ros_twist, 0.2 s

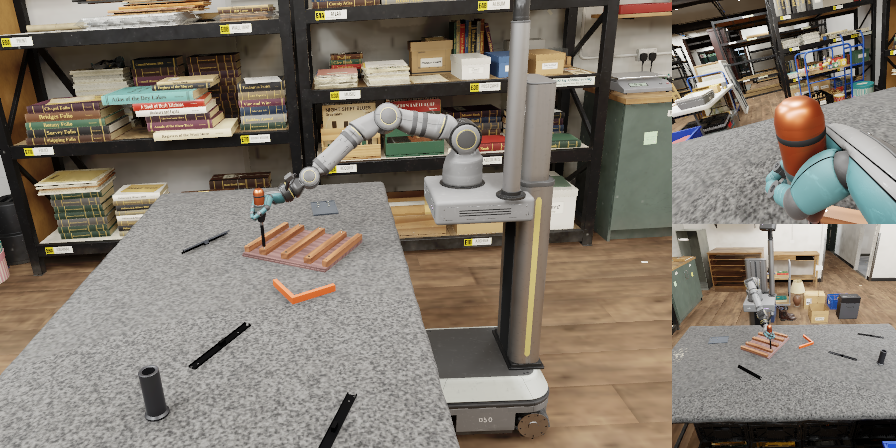R 738 209 145, 43 73 -54, 87 -50 2, 0, tips 14 31 101, 17 38 104, 3 35 101. Base. Camera 423 1842 743, 4 -93 -36, -100 -2 -6

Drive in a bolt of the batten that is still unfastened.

twist: {linear: {x: 0.000, y: 0.002, z: -0.003}, angular: {x: 0.00, y: 0.00, z: 0.00}}
gripper: {position: 0.000}
thumb: {thumb_x: 0.000, thumb_y: 0.000, thumb_z: 0.000}
index: {index_x: 0.000, index_y: 0.000, index_z: 0.000}
middle: {middle_x: 0.000, middle_y: 0.000, middle_z: 0.000}
cmd_vel: {linear: {x: 0.000, y: 0.000}, angular: {z: 0.00}}
